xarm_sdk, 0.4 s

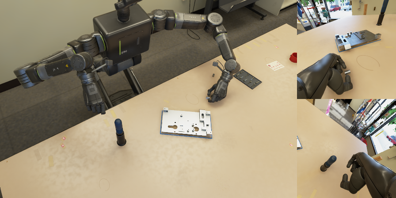R 437 -338 239, 0 0 -100, 99 -17 0, 12, tips 18 28 106, 18 66 107, 6 44 74, -10 40 66, -22 39 59. L 518 269 3, -31 -37 -87, -77 64 0, 13, tips 18 -27 107, 17 -67 108, 7 -44 74, -10 -40 66, -22 -39 59. Base. Camera 1074 -503 1057, -54 35 -77, 54 84 0
right.set_servo_cartesian([436.7, -337.9, 238.8, 179.8, 0.1, 80.3])
right.set_gripper_position(104)
right.move_thumb(17.8, 28.0, 106.0)
right.move_index(17.6, 65.8, 107.4)
right.move_middle(6.3, 43.7, 73.8)
right.move_ring(-9.9, 40.0, 65.8)
right.move_little(-21.6, 39.1, 59.0)
left.set_servo_cartesian([518.5, 269.1, 3.3, 179.8, -29.1, -129.6])
left.set_gripper_position(115)
left.move_thumb(17.5, -27.2, 106.6)
left.move_index(17.4, -66.5, 107.7)
left.move_middle(6.6, -43.8, 74.2)
left.move_ring(-9.8, -39.9, 66.0)
left.move_little(-21.6, -39.1, 59.5)
base.move(0.0, 0.0, 0.0)

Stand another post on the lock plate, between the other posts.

right.set_servo_cartesian([436.7, -337.7, 238.9, 179.8, 0.2, 80.3])
right.set_gripper_position(103)
right.move_thumb(17.6, 27.6, 106.5)
right.move_index(17.4, 65.8, 107.2)
right.move_middle(6.3, 43.8, 73.9)
right.move_ring(-9.9, 39.9, 65.8)
right.move_little(-21.5, 39.2, 59.1)
left.set_servo_cartesian([517.6, 269.3, -4.5, 179.8, -29.1, -129.6])
left.set_gripper_position(118)
left.move_thumb(17.5, -27.0, 106.6)
left.move_index(17.5, -67.0, 107.7)
left.move_middle(6.6, -43.9, 73.6)
left.move_little(-21.5, -39.1, 59.5)
base.move(-0.1, 0.2, 0.0)
